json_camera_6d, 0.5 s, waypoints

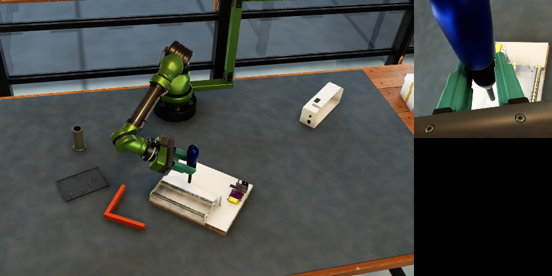R -48 80 1471, 84 34 43, -5 83 -55, 30. Camera 1243, 7 -73 -68
{"arm": {"position": [-0.048, 0.080, 1.471], "rotation": [0.542, -0.442, -0.714, -0.051, 0.831, -0.554], "gripper": 0.030}}

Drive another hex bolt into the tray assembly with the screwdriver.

{"arm": {"position": [0.089, 0.097, 1.470], "rotation": [0.518, -0.624, -0.585, 0.052, 0.706, -0.707], "gripper": 0.020}}
